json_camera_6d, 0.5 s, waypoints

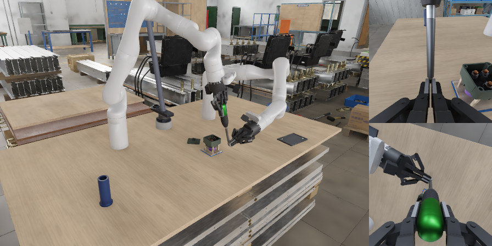R 166 -59 1136, 25 83 49, -47 55 -69, 32. L 230 91 1241, -80 52 -28, -50 -34 79, 2. Camera 645, 1 -92 -38
{"right": {"position": [0.166, -0.059, 1.136], "rotation": [0.844, 0.062, -0.533, -0.474, 0.552, -0.686], "gripper": 0.032}, "left": {"position": [0.230, 0.091, 1.241], "rotation": [-0.318, -0.781, -0.537, -0.501, -0.342, 0.795], "gripper": 0.002}}

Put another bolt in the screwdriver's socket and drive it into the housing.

{"right": {"position": [0.166, -0.056, 1.138], "rotation": [0.842, 0.057, -0.536, -0.474, 0.552, -0.686], "gripper": 0.023}, "left": {"position": [0.228, 0.088, 1.239], "rotation": [-0.312, -0.785, -0.535, -0.501, -0.343, 0.795], "gripper": 0.000}}
